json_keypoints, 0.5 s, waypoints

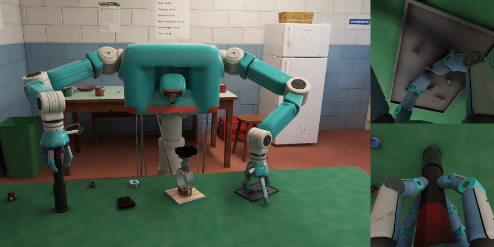R 486 -393 157, 0 0 -100, 99 -11 0, 21, tips 0 -16 123, 17 0 123, 0 18 123, -17 0 123. L 409 302 5, 0 0 -100, 10 -99 0, 9, tips 0 11 111, 96 0 108, 0 -11 111, -92 0 112. Base. Camera 1522 -62 587, -96 8 -27, 8 100 1
{"right": {"points": [486.3, -392.9, 276.8, 466.1, -390.5, 156.8, 506.9, -395.0, 156.8], "thumb": [0.0, -16.3, 122.7], "index": [17.4, 0.0, 122.8], "middle": [0.0, 18.2, 123.1], "ring": [-17.3, 0.0, 122.5]}, "left": {"points": [408.7, 301.6, 124.7, 410.6, 287.8, 4.6, 407.7, 316.4, 4.7], "thumb": [0.0, 11.3, 111.1], "index": [96.0, 0.0, 108.4], "middle": [0.0, -10.8, 110.9], "ring": [-92.2, 0.0, 112.1]}, "base": [0.0, 0.0, 0.000]}

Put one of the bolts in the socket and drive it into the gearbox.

{"right": {"points": [486.2, -392.8, 277.6, 473.3, -391.3, 157.6, 499.5, -394.2, 157.6], "thumb": [0.0, 5.3, 109.0], "index": [-12.6, 1.0, 102.8], "middle": [2.0, -13.8, 102.1], "ring": [11.4, 0.0, 103.4]}, "left": {"points": [408.2, 301.7, 119.7, 410.4, 287.3, -0.3, 407.2, 317.1, -0.2], "thumb": [0.0, 11.2, 111.1], "index": [96.2, 0.0, 108.2], "middle": [0.0, -11.1, 111.1], "ring": [-96.1, 0.0, 108.2]}}
